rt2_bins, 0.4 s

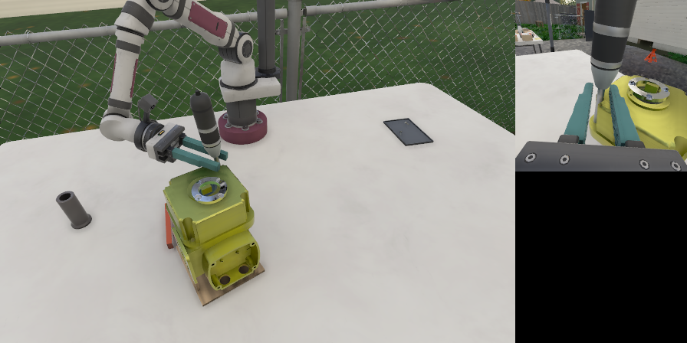R 409 -115 207, 57 81 -14, 82 -58 -4, 24. Camera 866 -125 561, -74 15 -65, 22 97 -4

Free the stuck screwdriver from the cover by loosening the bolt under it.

0 129 127 128 129 129 75 180
